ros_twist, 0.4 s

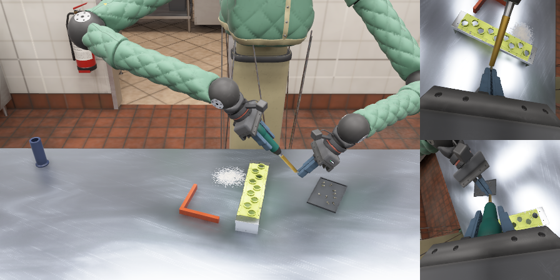R 681 -61 239, 1 65 -76, 93 -29 -23, 34. L 681 54 120, 0 -62 -79, -100 0 0, 2. Base. Camera 1618 -223 877, -83 -1 -56, -1 100 0

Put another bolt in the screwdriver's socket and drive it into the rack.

right_twist: {linear: {x: 0.003, y: 0.014, z: -0.017}, angular: {x: 0.00, y: 0.07, z: -0.08}}
right_gripper: {position: 0.000}
left_twist: {linear: {x: 0.000, y: 0.000, z: 0.000}, angular: {x: 0.00, y: 0.00, z: 0.00}}
left_gripper: {position: 0.000}
cmd_vel: {linear: {x: 0.000, y: 0.000}, angular: {z: 0.000}}
